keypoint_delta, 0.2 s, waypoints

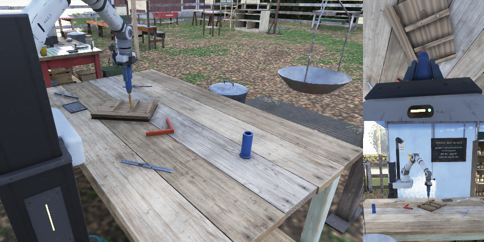R -280 371 1284, -1 100 0, 38 0 92, 32. Base. Camera 578, 0 44 90, 100 0 0

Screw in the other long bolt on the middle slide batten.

R500507500512499529488499471 B500500500
